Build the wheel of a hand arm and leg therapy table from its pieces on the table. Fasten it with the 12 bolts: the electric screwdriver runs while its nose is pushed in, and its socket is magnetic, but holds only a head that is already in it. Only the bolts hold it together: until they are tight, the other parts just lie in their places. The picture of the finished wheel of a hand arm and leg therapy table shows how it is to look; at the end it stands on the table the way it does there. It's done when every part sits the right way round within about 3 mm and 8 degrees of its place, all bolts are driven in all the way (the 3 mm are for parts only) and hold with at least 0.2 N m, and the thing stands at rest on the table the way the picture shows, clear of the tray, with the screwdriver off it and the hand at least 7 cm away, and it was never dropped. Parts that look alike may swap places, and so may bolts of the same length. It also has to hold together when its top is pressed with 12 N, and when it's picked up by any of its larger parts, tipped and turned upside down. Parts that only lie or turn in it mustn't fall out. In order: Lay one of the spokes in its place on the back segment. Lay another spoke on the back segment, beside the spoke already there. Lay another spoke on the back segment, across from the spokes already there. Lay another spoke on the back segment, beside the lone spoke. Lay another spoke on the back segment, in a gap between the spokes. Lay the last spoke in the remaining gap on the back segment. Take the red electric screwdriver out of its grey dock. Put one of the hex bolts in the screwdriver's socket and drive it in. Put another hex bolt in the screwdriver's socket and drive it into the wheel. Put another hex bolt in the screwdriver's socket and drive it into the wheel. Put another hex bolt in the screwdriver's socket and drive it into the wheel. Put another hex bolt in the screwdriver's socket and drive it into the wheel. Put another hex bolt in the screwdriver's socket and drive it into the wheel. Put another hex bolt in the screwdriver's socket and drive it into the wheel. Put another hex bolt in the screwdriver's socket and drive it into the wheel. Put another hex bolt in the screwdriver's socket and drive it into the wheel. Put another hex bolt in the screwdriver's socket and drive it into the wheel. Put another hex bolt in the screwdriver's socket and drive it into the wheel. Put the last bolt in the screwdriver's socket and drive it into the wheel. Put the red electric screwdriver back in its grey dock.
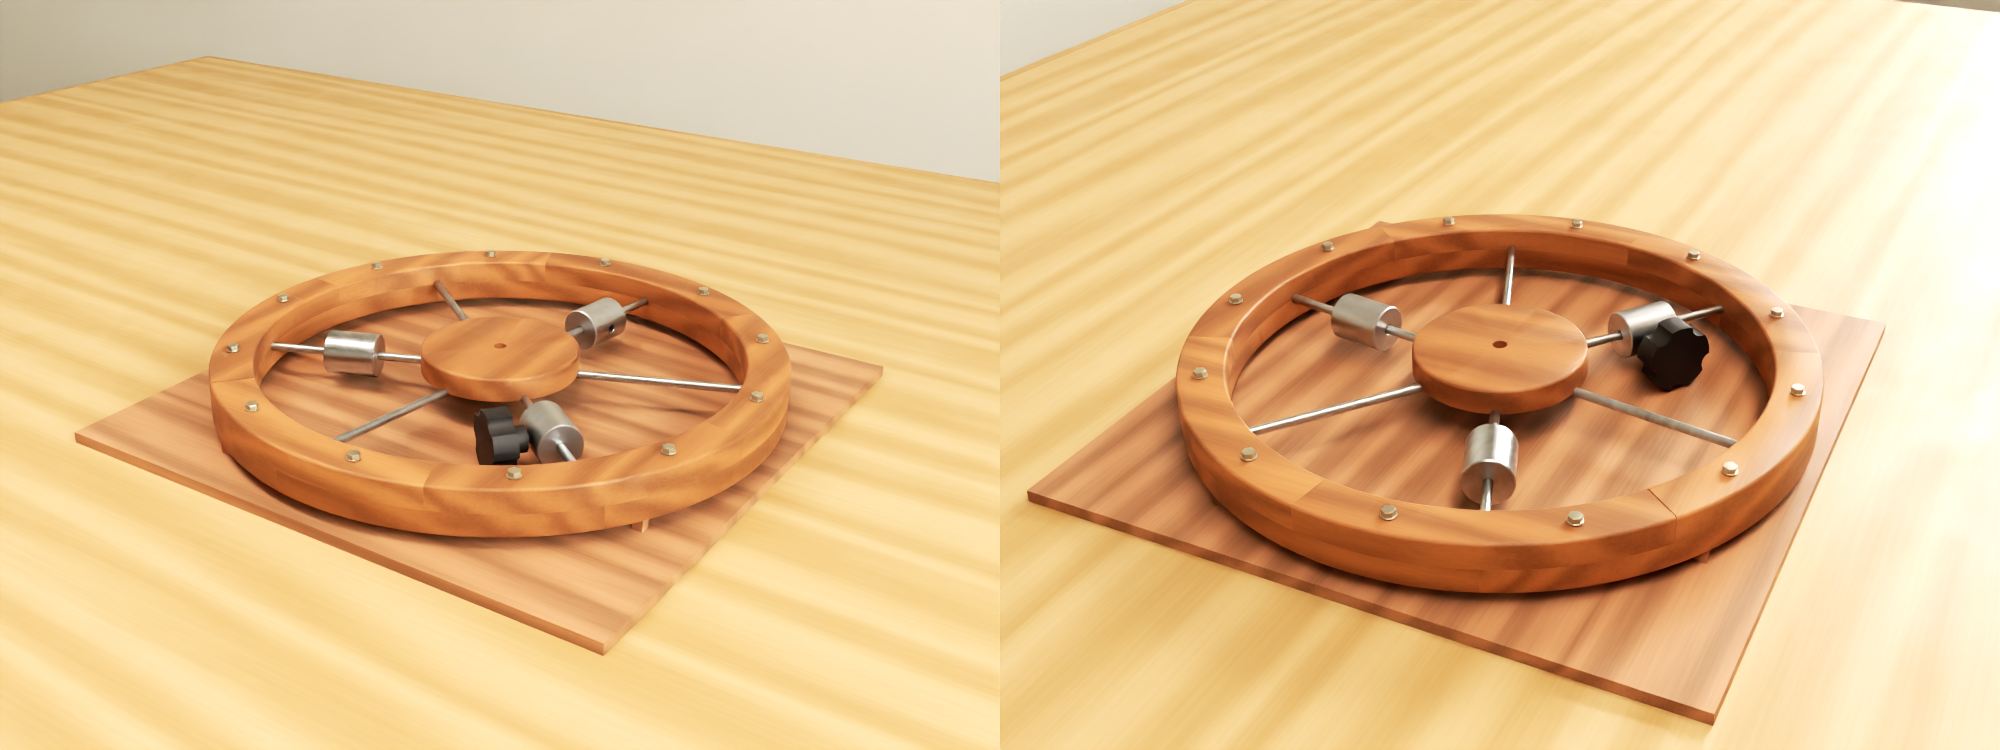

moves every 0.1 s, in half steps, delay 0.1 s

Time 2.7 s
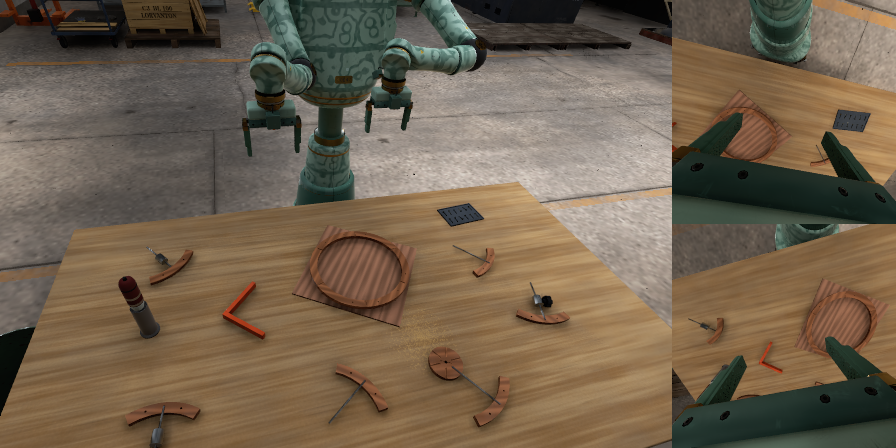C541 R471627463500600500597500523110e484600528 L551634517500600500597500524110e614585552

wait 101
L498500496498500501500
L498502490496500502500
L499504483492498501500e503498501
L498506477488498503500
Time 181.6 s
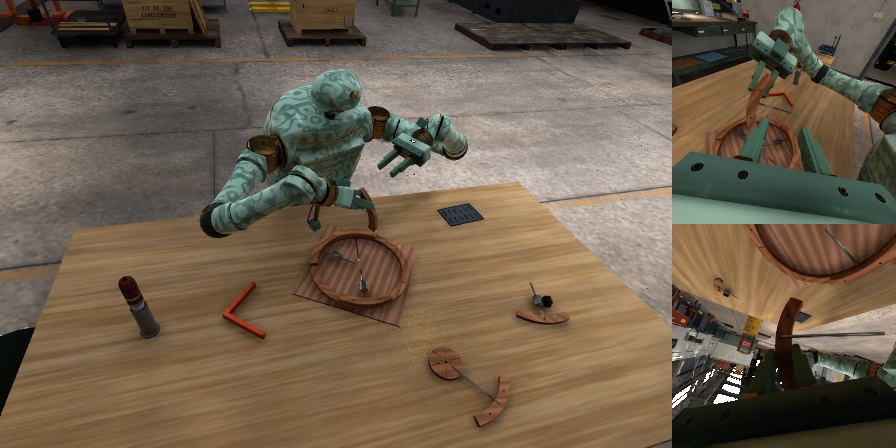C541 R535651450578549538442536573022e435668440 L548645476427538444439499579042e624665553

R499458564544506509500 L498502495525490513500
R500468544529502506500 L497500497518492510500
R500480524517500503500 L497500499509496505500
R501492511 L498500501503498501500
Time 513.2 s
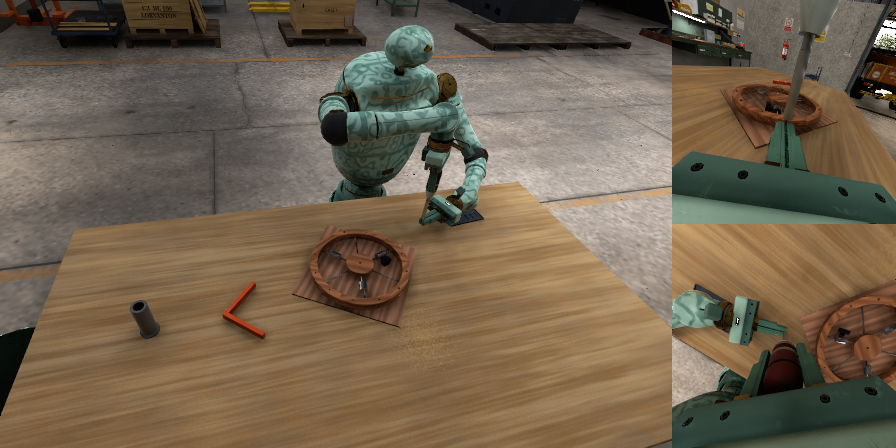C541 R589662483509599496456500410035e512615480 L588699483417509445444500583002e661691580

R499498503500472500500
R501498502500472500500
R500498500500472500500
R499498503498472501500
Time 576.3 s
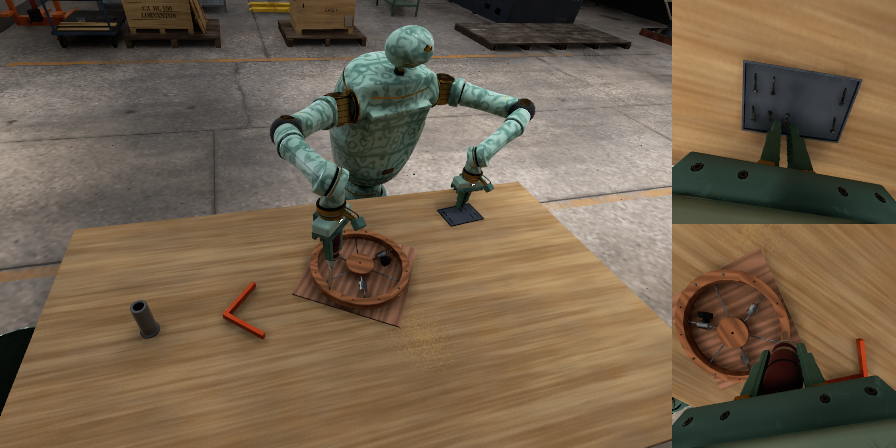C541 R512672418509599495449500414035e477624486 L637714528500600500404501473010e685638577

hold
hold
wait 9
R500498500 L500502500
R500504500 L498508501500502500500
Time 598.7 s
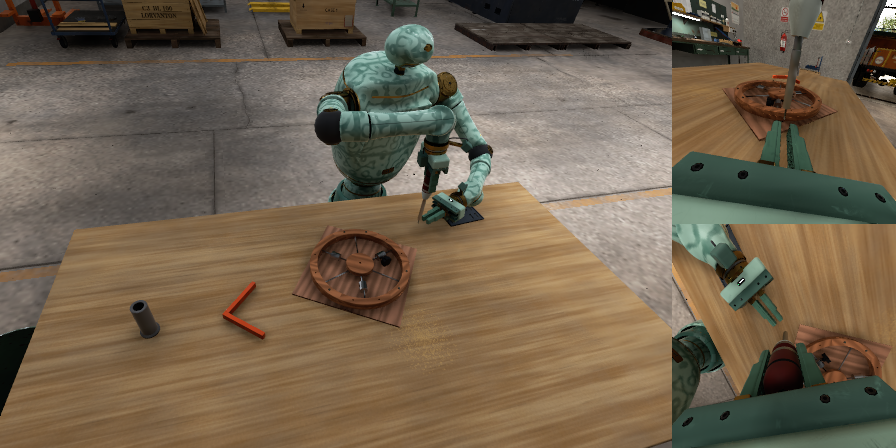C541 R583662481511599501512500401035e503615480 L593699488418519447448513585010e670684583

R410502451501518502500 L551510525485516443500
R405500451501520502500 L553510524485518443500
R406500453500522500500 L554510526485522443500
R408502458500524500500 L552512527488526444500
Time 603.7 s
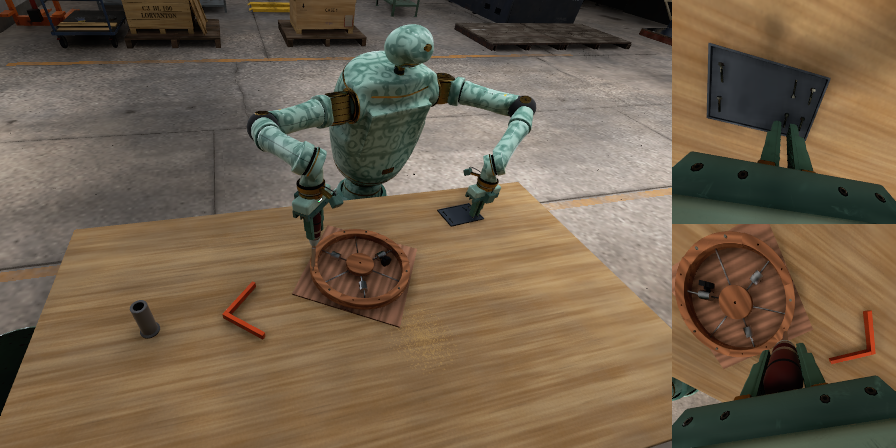C541 R500670434509599495449500414035e459628499 L647714515500600500593500537010e683634573

hold
hold
hold
hold
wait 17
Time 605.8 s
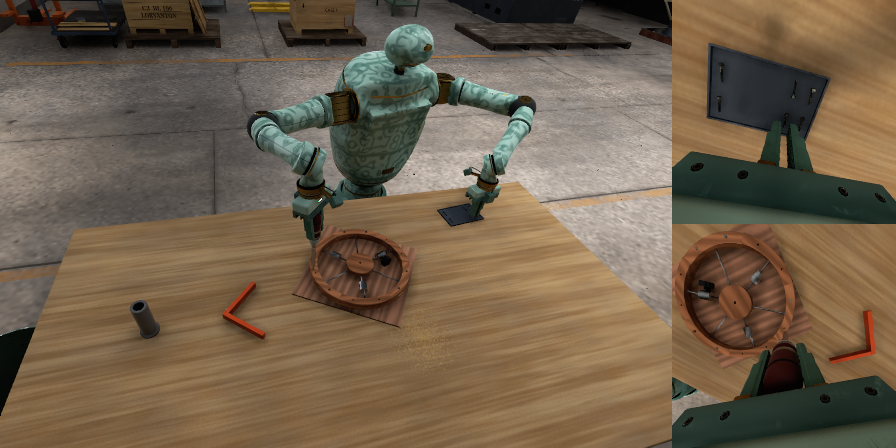C541 R500670434509599495449500414035e459628499 L647714515500600500593500537010e683634573

hold
hold
hold
hold
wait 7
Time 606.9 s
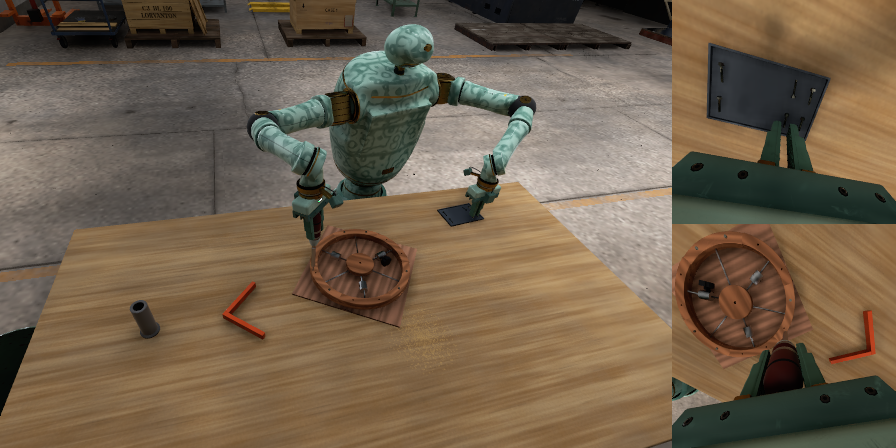C541 R500670434509599495449500414035e459628499 L647714515500600500593500537010e683634573

R503496501
R508498499
R512500497
R509502500
R505502502
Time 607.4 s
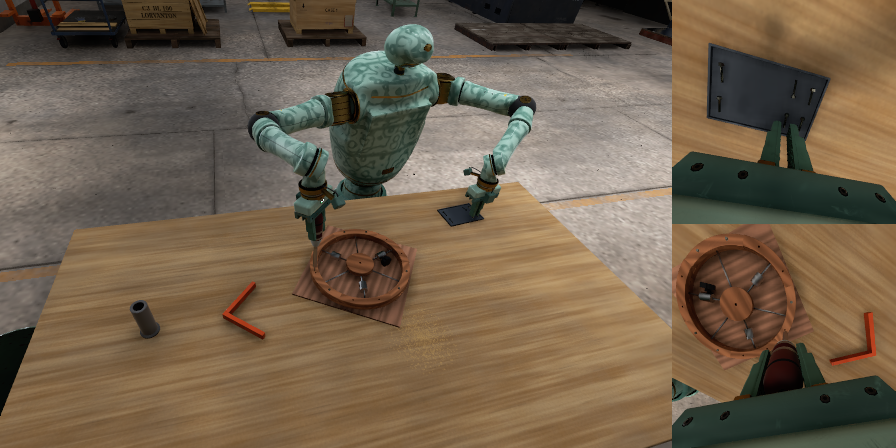C541 R502670433509599495449500414035e460628498 L647714515500600500593500537010e683634573

R501504502500500500500
R500502500
R498500501
R497498503
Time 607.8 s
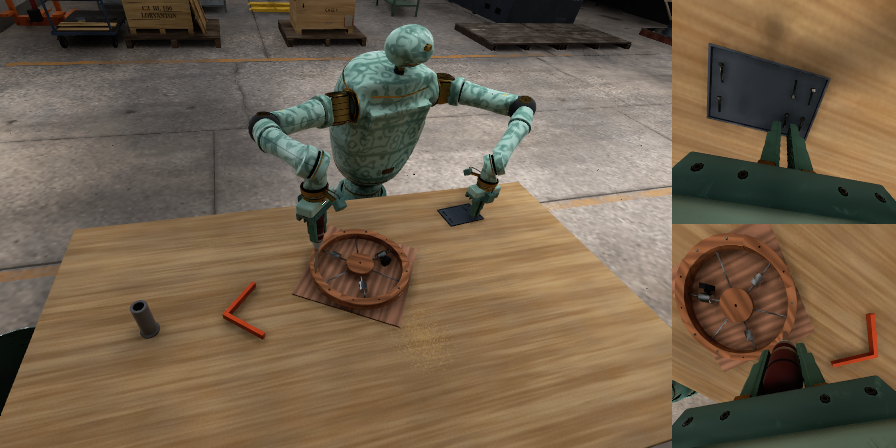C541 R502672433509599495449500414035e460628497 L647714515500600500593500537010e683634573

hold
R501498502
R501500502
R501502502
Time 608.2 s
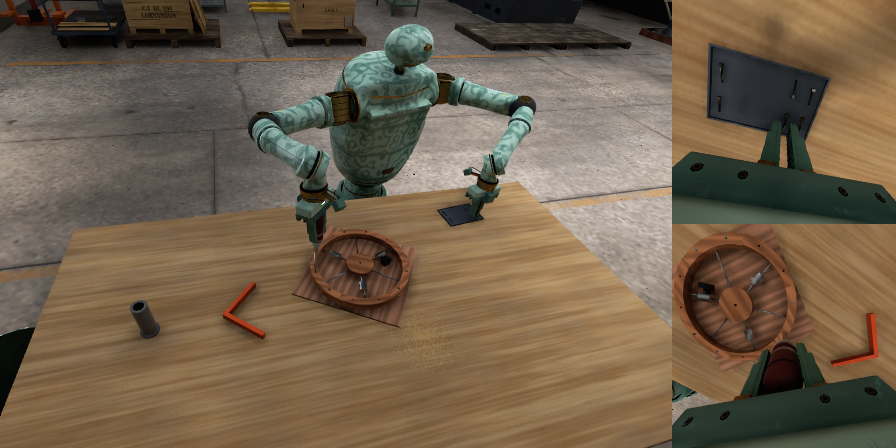C541 R502672433509599495449500414035e460628498 L647714515500600500593500537010e683634573

hold
hold
hold
hold
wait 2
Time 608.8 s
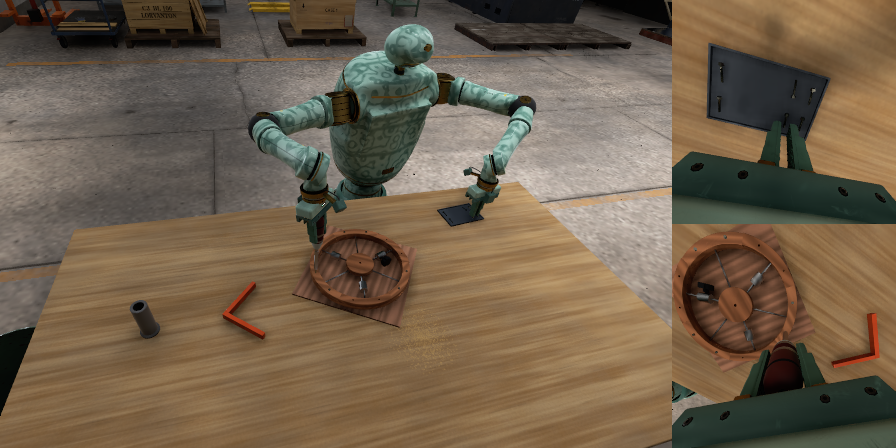C541 R502673433509599495449500414035e460628498 L647714515500600500593500537010e683634573

hold
hold
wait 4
R498502501 L498504501
R498508501 L498510501
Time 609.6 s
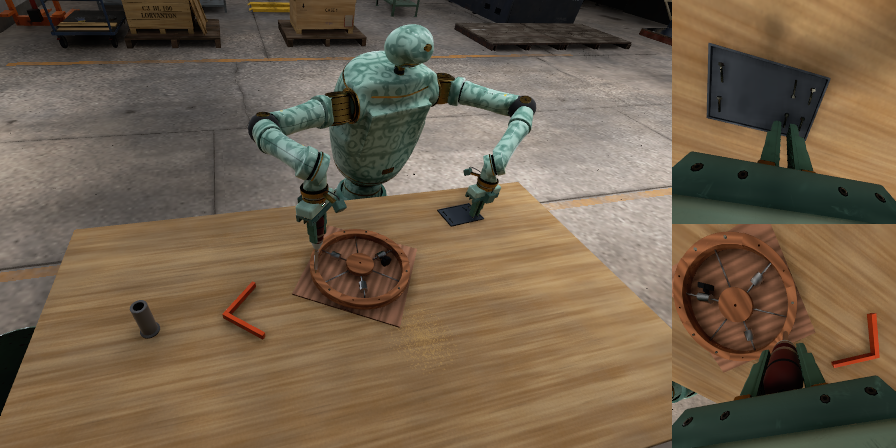C541 R502673433509599495449500414035e460628498 L647714515500600500593501537010e683634573

R501510502 L500512500
R501510502 L500512500
R501508502 L501510502
R499508503 L501506502
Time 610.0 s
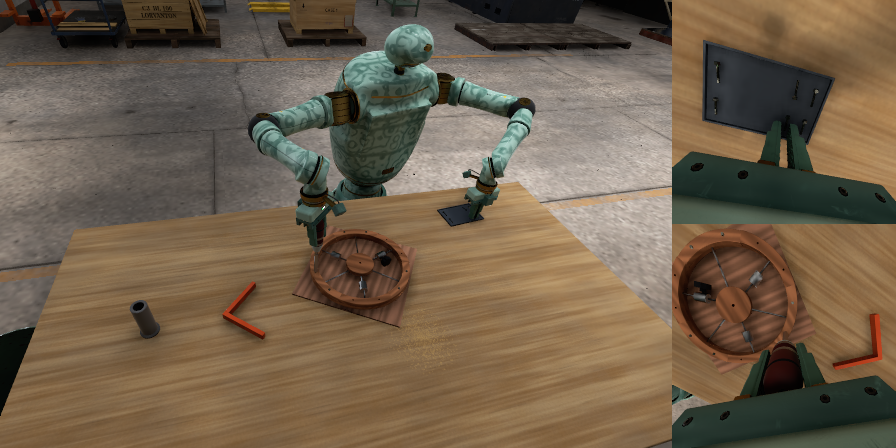C541 R502675433509599495449500414035e459629498 L647717515500600500593501537010e683636572

R501508502501500502500 L500504500
R504506500502500504500 L499502498502500499490
R503506501
R500506504498500501500
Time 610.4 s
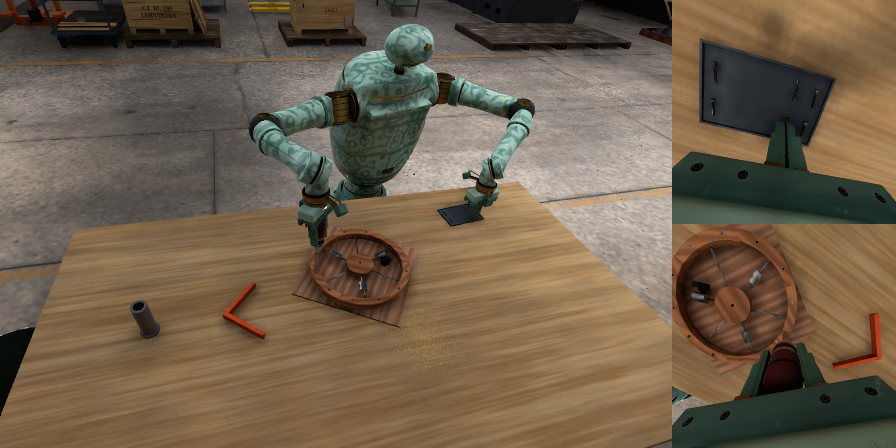C541 R503676433507600495449499414035e460629497 L647718515500600500593500537001e682636572

R496506506497500497500
R495506504498500495500
R494506501502500495500
R495506498505500496500
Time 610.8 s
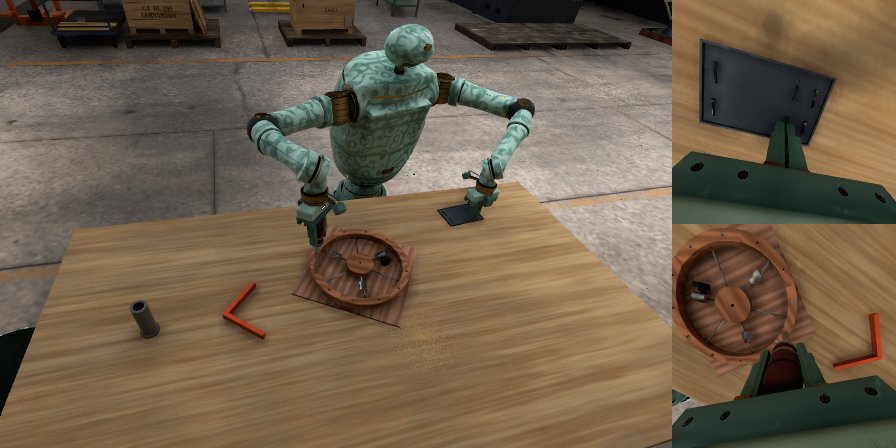C541 R502676434510599493449499414035e458630499 L647718515500600500593500537002e682636572

R498506496505500498500
R502504495504500500500
R505504496503500503500
R504504498503500503500
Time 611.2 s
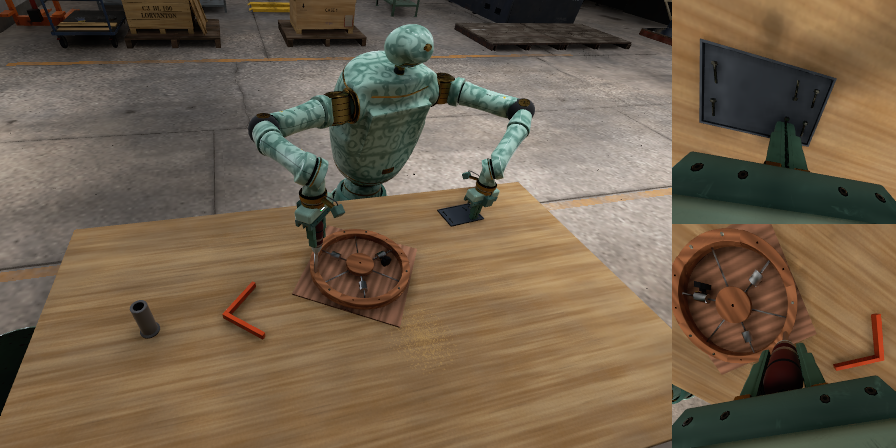C541 R502676433510599496449501414035e460629497 L647718515500600500593500537002e682636572

R503506503501500502500
R504506505499500503500
R500506504498500501500
R495506504498500496500
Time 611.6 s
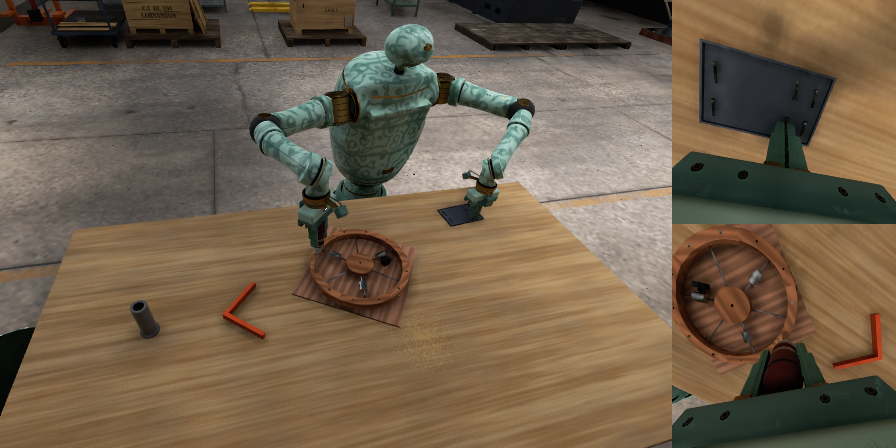C541 R503676433507600495449500414035e461629497 L647718515500600500593500537002e682636572

hold
hold
hold
hold
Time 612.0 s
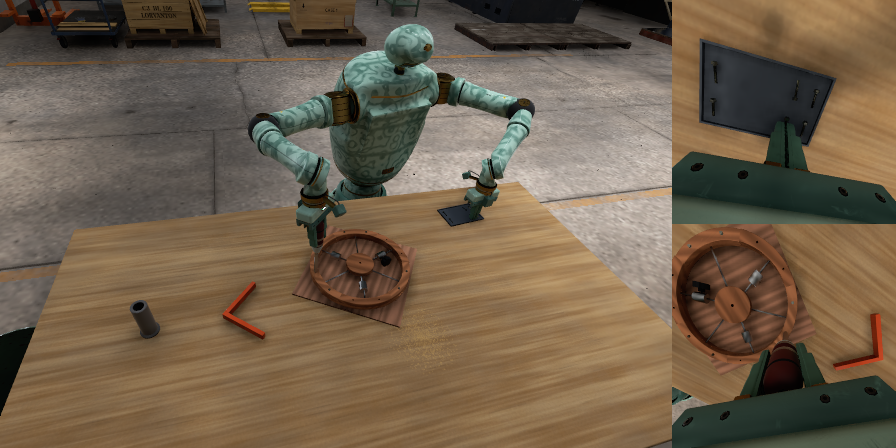C541 R502676433509599494449500414035e459630498 L647718515500600500593500537002e682636572

hold
hold
hold
hold
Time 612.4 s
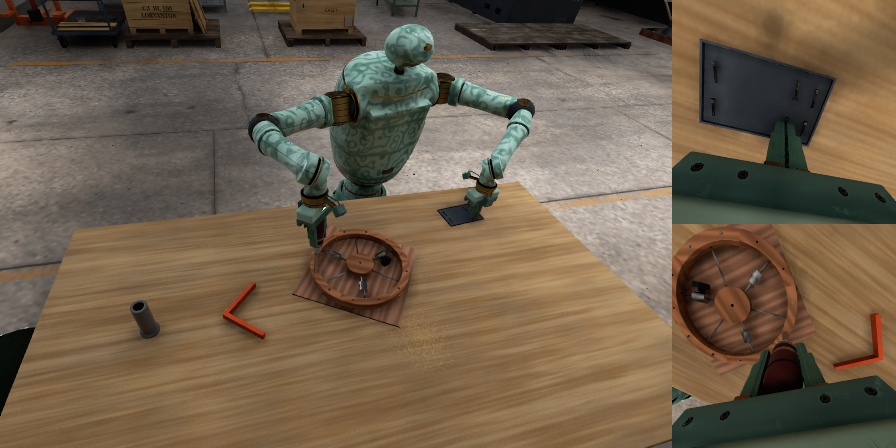C541 R502676433509599494449500414035e459630498 L647718515500600500593500537002e682636572

L498496501
R500506500 L498490501
L495482498497496503500
R501506502 L485474491496488511500
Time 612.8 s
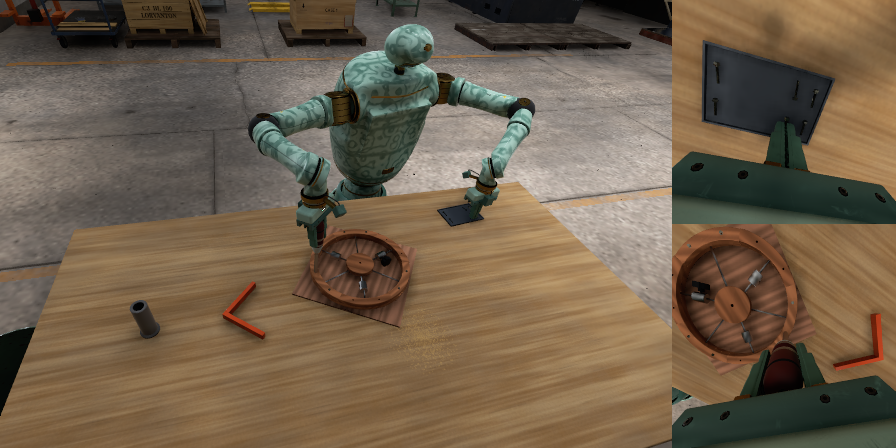C541 R502677433509599495449500414035e460630497 L647716515499600499592501538002e683635572

R499506503 L472476486493478519500
L456482480490466526500
L446488474489458534500
L441488472489454538500
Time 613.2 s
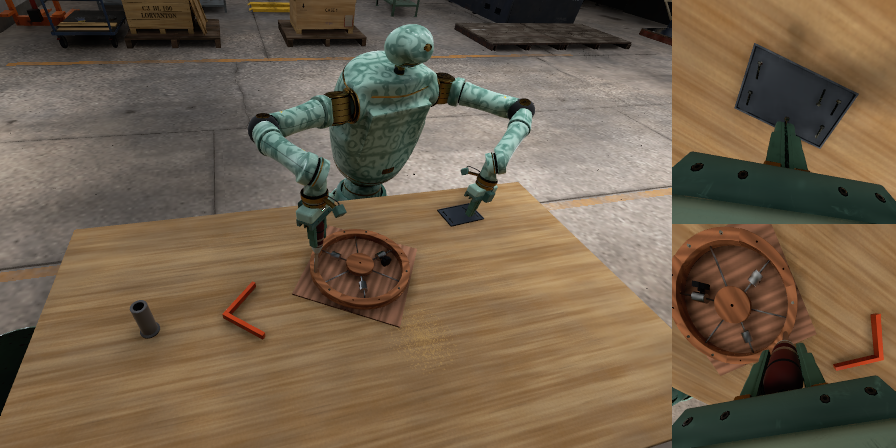C541 R502677433509599494449500414035e459630498 L638712511482598491579520558002e684639575

L438488469489452543500
L438488469490452546500
R501506502 L439488468495456546500
L439488468498456549500
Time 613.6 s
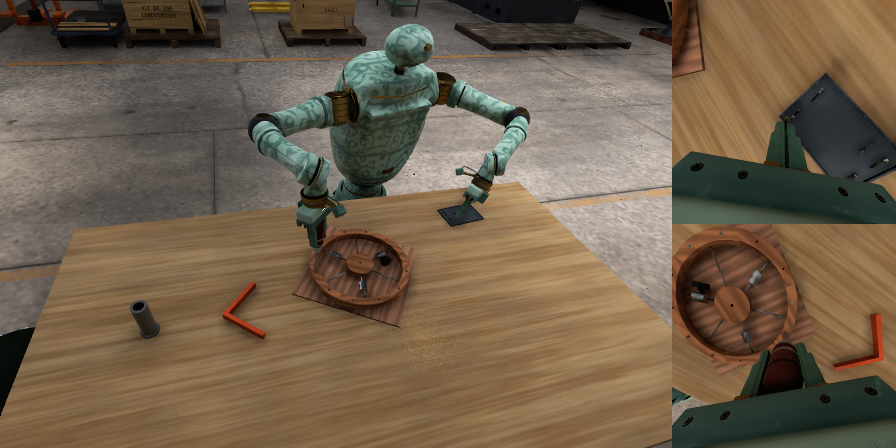C541 R502677433509599494449500414035e459630498 L626710505461589476549542576002e685647578

R498506501 L441488467500458553500
R498506501 L441488467503462554500
L439486468505464555500e486558504
Re500496500 L439482466508466556500
